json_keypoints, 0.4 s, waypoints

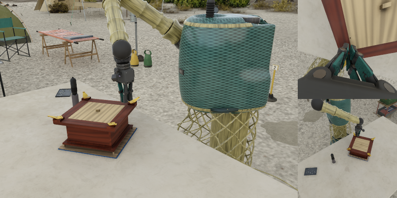R 538 137 186, -5 -3 -100, 45 -89 0, 6. Base. Camera 788 1322 661, -27 -89 -37, -96 30 -1
{"arm": {"points": [544.6, 140.6, 305.3, 532.2, 149.0, 185.6, 543.9, 125.9, 185.5]}, "base": [0.0, 0.0, 0.000]}

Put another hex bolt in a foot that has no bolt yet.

{"arm": {"points": [543.1, 141.6, 302.6, 532.1, 145.1, 182.8, 540.9, 127.1, 183.1]}}
